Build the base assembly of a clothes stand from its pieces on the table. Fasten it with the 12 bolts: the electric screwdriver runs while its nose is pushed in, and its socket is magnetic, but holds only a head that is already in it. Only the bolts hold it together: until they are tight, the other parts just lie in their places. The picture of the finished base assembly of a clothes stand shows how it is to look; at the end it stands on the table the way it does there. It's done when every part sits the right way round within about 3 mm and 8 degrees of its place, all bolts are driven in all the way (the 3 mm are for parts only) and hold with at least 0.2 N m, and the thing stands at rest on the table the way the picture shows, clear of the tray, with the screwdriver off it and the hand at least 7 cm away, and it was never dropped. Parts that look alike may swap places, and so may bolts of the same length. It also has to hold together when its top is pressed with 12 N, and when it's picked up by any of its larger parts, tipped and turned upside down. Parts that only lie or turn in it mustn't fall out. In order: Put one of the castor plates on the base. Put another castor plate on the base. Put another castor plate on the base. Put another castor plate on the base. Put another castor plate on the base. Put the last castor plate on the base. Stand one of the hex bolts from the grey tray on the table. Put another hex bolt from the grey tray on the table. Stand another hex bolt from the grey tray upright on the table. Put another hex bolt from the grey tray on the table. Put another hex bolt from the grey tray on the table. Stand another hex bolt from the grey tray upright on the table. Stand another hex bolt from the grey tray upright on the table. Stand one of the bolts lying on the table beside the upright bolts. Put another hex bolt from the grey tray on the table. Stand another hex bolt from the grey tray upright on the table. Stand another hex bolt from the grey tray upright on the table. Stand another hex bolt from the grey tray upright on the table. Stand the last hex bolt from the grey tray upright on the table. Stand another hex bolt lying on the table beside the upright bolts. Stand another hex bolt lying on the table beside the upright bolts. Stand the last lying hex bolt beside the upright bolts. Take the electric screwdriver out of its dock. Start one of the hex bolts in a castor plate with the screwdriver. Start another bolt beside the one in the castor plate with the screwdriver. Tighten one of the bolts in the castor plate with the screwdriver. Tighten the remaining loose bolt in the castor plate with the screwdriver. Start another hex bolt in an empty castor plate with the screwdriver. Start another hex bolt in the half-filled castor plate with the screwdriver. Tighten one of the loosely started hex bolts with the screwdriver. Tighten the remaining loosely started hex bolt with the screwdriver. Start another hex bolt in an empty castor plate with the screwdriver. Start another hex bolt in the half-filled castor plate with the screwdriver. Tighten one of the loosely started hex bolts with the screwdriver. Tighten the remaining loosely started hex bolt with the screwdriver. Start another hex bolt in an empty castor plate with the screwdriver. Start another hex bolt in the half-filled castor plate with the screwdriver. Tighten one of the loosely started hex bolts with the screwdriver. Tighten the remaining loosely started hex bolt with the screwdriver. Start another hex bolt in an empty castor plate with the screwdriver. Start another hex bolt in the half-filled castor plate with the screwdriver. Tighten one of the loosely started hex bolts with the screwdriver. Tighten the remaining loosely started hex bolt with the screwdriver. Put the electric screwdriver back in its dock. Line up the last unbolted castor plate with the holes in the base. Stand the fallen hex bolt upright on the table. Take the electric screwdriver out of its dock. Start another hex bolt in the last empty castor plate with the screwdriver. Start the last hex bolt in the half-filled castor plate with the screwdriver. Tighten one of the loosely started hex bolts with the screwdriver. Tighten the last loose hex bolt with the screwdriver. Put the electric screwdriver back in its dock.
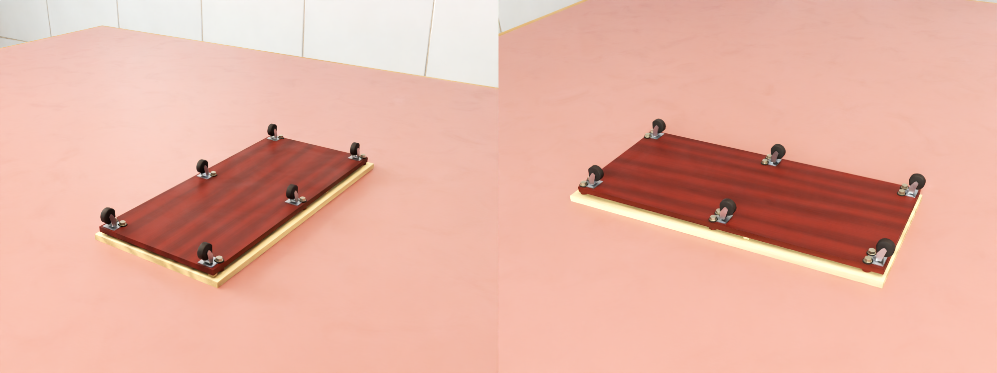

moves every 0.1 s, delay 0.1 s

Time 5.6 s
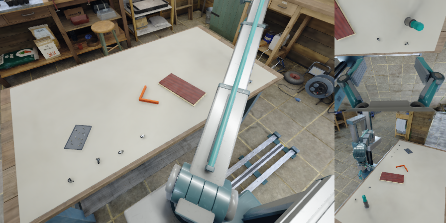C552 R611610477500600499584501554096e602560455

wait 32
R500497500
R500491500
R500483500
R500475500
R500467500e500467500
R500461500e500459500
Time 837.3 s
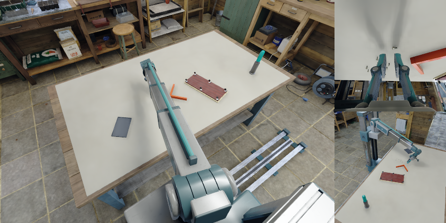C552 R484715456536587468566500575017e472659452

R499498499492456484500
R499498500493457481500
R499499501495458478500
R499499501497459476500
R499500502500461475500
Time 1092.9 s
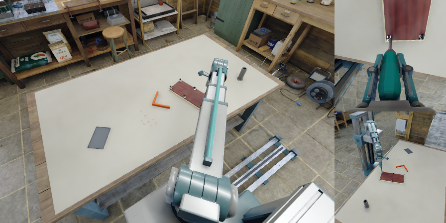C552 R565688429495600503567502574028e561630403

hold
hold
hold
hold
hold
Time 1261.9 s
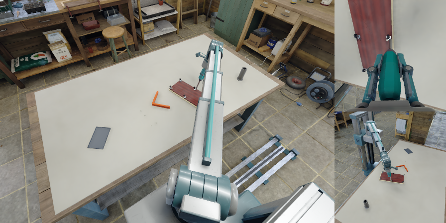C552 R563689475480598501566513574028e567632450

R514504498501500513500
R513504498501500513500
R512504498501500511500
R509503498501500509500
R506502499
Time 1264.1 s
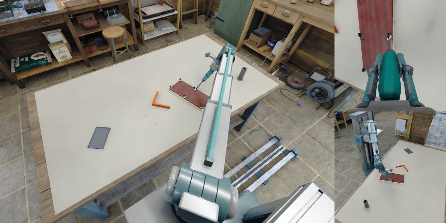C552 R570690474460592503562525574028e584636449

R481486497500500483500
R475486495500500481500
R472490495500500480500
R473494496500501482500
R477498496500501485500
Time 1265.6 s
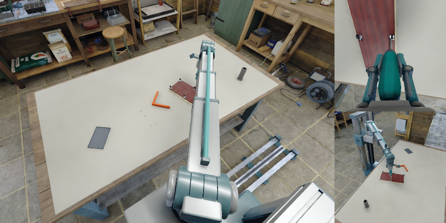C552 R556688473495600503568501574028e555630446

R500506501
hold
hold
hold
hold
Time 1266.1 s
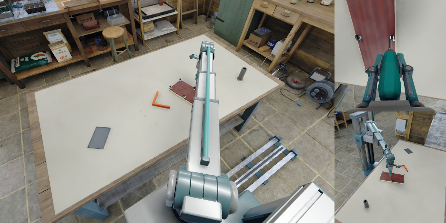C552 R556689473495600503568501574028e555631446

hold
hold
hold
hold
hold
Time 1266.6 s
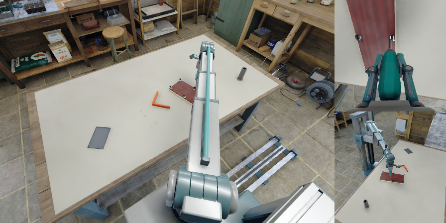C552 R556689473495600503568501574028e555631446

hold
hold
hold
hold
hold
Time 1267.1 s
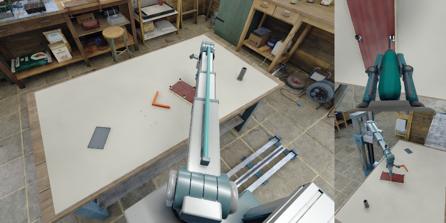C552 R556689473495600503568501574028e555631446

hold
hold
hold
hold
hold
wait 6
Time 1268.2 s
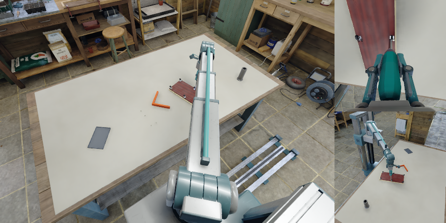C552 R556689473495600503568501574028e555631446

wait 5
R500501499
R501498498501500500500
R501498496503500501500
R501499493505500501500
R500501489509500500500
R498502486512500498500
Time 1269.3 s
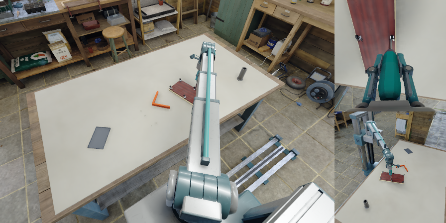C552 R556689471494600507567499574028e555631444

R498502484513500498500
R500503484514500500500
R503504485513500502500
R504504485513500503500
R503504486512501502500
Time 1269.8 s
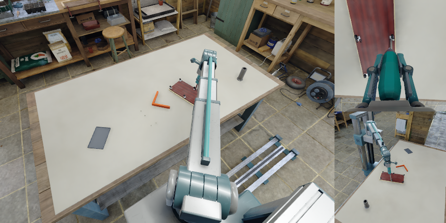C552 R556690465494597525568485572028e554633428

R502503488510501502500
R502502491508500501500
R501501494505500501500
hold
R500499498
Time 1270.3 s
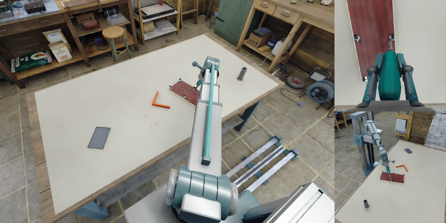C552 R557691461492592537568478570028e556636416

R500497498
R500496498
R500496498
hold
hold
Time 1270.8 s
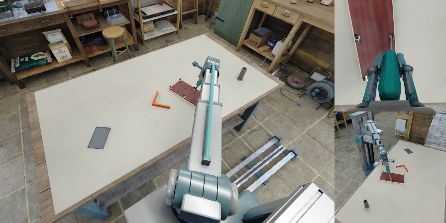C552 R557690461492592537568478570028e556635415

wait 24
R500498499
R499489496
R496479492
R486470483498500499500
R474468475496500499500
R460474467494500499500
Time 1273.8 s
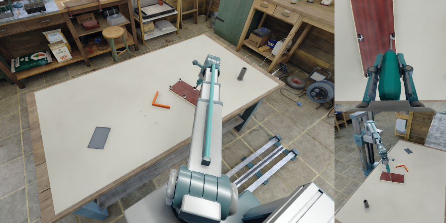C552 R556685458492592537568478570028e555631413

R450482463493500499500
R445490460492500499500
R443494459492500498500
R442497458491500498500
R442498457491500498500
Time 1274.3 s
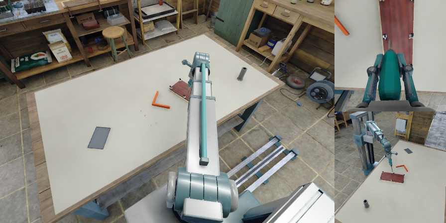C552 R538678444494596528568483571028e538623403

R442499457490500499500
R442499457490500499500
R443499456490500499500
R443499456490500498500
R443500456491500498500
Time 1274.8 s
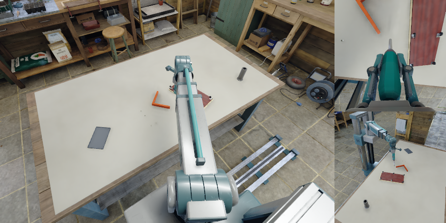C552 R515677428497599516568490573028e518622393

R444502457491500498500
R444505458491500499500
R445508460492500499500
R451513465493500500500
R459518471494499500500
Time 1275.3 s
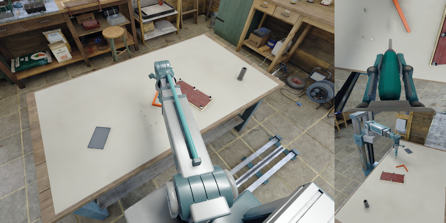C552 R493679411500600504568497573028e499622384

R470523478495500500500
R480523484
R489517490498500500500
hold
hold
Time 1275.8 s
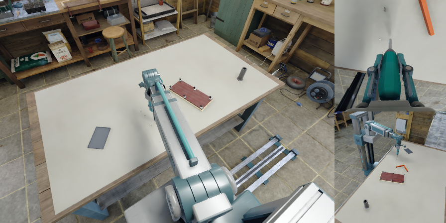C552 R481687402501600498568501574028e489629379

hold
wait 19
R501501499
R505503496
R508505494500500501500
R507504494
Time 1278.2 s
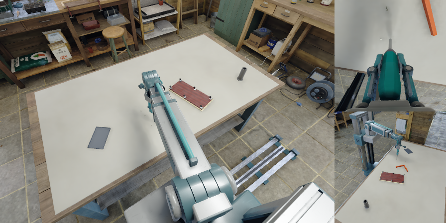C552 R481688401501600498567501574028e489630378

hold
R502501498
hold
hold
R500499500
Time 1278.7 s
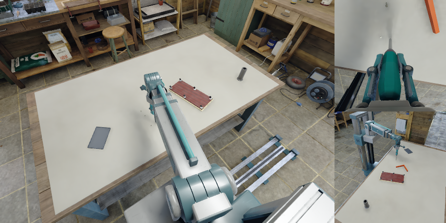C552 R483689399500600498567502574028e491631377

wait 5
R501499499501500501500
R501500498502500501500
hold
hold
hold
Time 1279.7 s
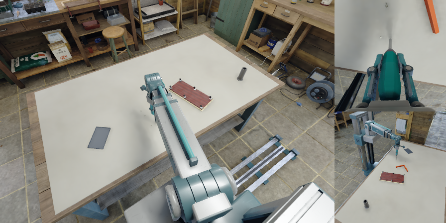C552 R483690399499600499567501574028e492631375

R500499500
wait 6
R500500500
R500501500
hold
hold
hold
hold
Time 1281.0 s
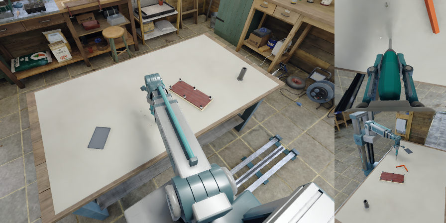C552 R483690399499600499567501574028e492631375

hold
hold
hold
hold
hold
hold
hold
hold
hold
R500500500
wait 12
R500501500
hold
R500503500
R500504500
R500505500
hold
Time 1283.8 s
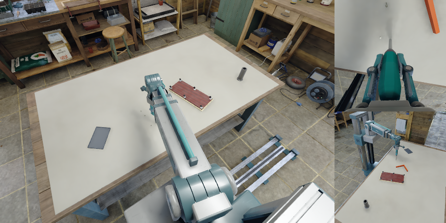C552 R483690399499600500567501574028e492632375

hold
hold
hold
hold
hold
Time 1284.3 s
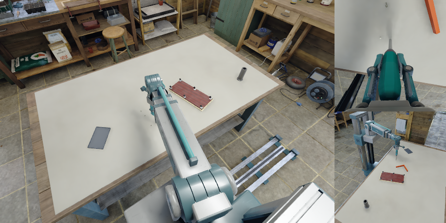C552 R483691399499600500567501574028e492632375

R500501500
R500499500
hold
hold
hold
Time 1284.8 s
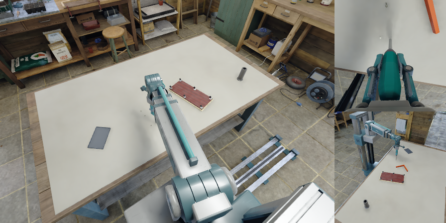C552 R483690399499600500567501574028e492631375

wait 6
R500502500500495500500
R500502500500488500500
R500502500500481500500
R500501500500477500500
R500501501500475500500
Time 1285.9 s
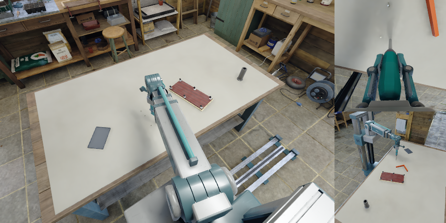C552 R483690399499600500560501580028e492631375

R500501501500474500500
R501501501500474500500
R501501501500476500500
R501500501500483500500
R500500500500490500500
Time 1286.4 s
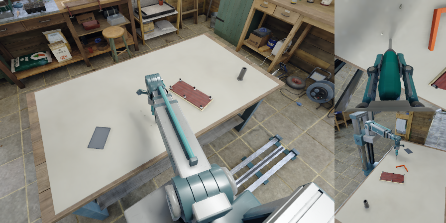C552 R483690399499600499530502595028e492632376

hold
hold
hold
hold
hold
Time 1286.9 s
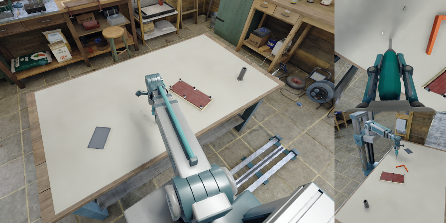C552 R483691399499600499522501598028e492632376

hold
hold
hold
hold
hold
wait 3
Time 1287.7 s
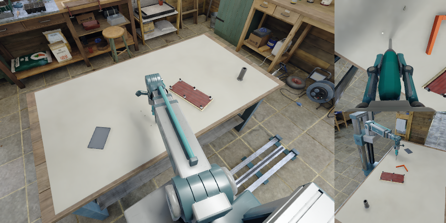C552 R483691399499600499522502598028e492632376

hold
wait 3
R500499500
R500497501
R500495501
R500490501
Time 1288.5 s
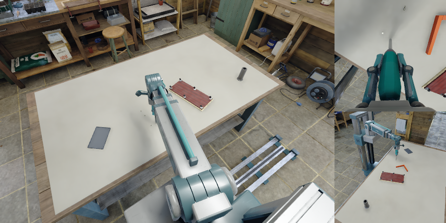C552 R483690399499600499522502598028e492632376

R501482502
R502472504500501500500
R507463513500502500500
R512458523500504500500
R519463537500506500500
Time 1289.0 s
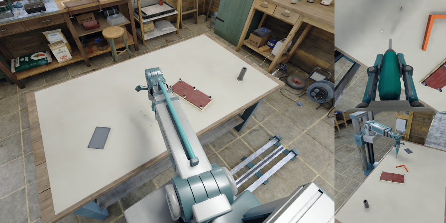C552 R484681401499600499523502597028e492626377

R525471548500507500500
R528480557500508501500
R530486561501509501500
R531491564501509501500
R532494564501509500500
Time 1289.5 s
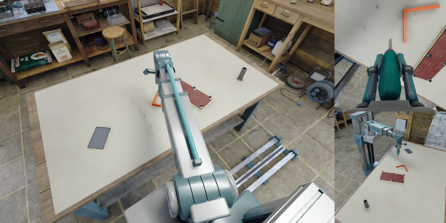C552 R494671421497600499533502594028e500616395

R532496564501509500500
R532497563501510500500
R532498562501510501500
R532499562501510501500
R532500562501510501500
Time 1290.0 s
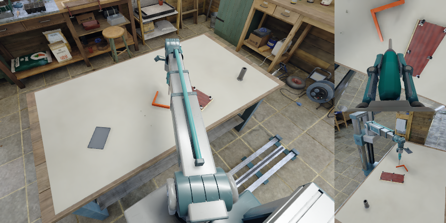C552 R506670446497600500545501589028e510615419

R532501562501510500500
R532501560501510500500
R532501559501510500500
R532500560500510501500
R532501562500509501500
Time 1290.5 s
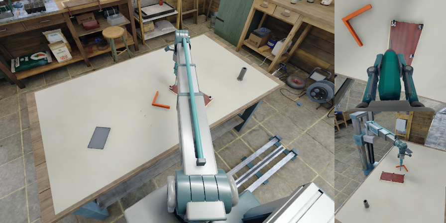C552 R519671470496600501556501583028e520615442

R532503561500508501500
R530506558501507500500
R526512550501507500500
R520517542501506500500
R514522531
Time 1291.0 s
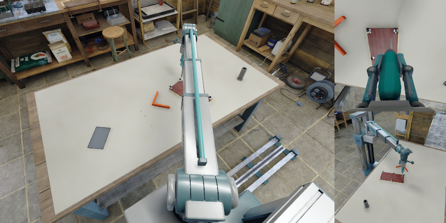C552 R530673493495600502565502576028e531617465

R510522521501503500500
R506515512
R503508505
hold
hold
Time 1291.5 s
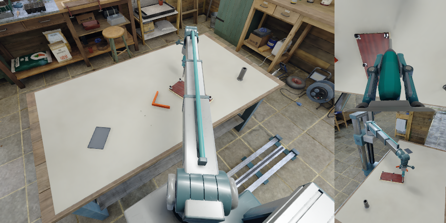C552 R533680500495600503568501574028e535623473

hold
hold
R500499500
hold
hold
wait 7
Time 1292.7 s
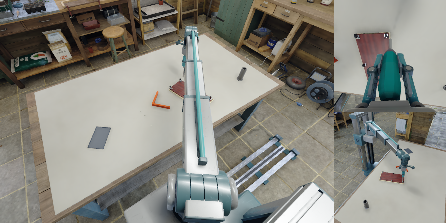C552 R533681500495600503567501574028e535624473

hold
hold
hold
hold
hold
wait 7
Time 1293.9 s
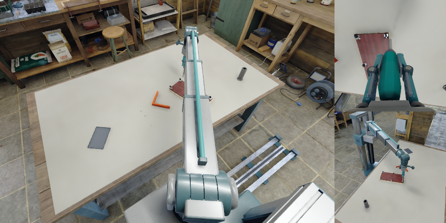C552 R533681500495600503567501574028e535624473

hold
hold
hold
hold
hold
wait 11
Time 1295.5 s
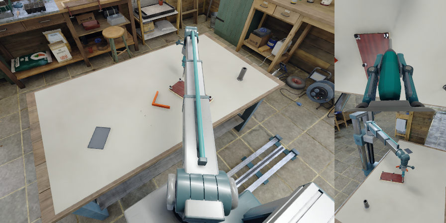C552 R533681500495600503567501574028e535624473

hold
R499503499499500500500
R496512498499500501500
R494518496498500501500
R494517497
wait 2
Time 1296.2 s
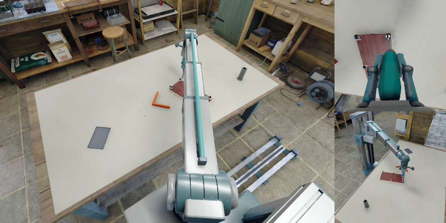C552 R532685499495600501567503574028e534628473

hold
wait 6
R500500500
R500503500
R500506500
R500507500
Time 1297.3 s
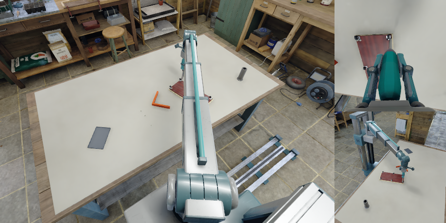C552 R532686499494600501567503574028e534629473

R500506500
R500504499
R500499500
hold
hold
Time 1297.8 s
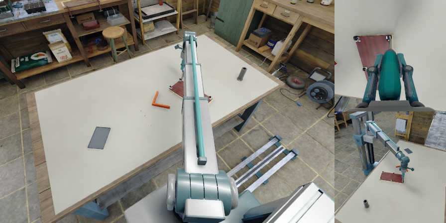C552 R532688499494600502567503574028e534630473

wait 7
R500500500
R499502500
R499504501
R499506501
hold
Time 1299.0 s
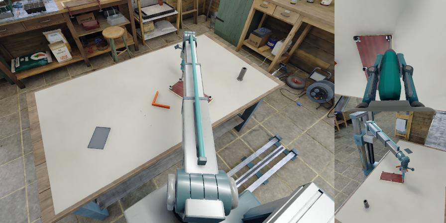C552 R531688499495600501567503574028e533630473

R500506501
hold
hold
hold
hold
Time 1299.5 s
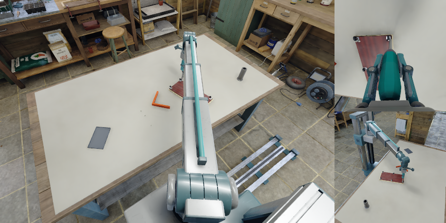C552 R531689500494600501567503574028e534631474

hold
hold
hold
hold
R500502500
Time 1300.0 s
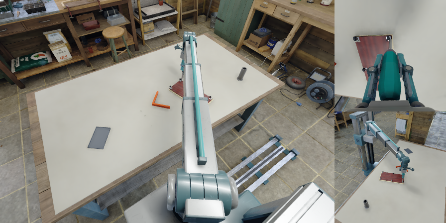C552 R531689500494600501567503574028e534631474

R500501500
R500500500
R501500500
R501500500
hold
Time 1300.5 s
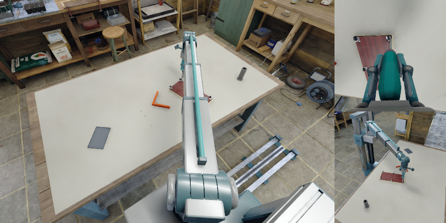C552 R531688499494600501567503574028e534630474

hold
hold
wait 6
R500501498501500500500
R501501497502500500500
R503501497502500503500
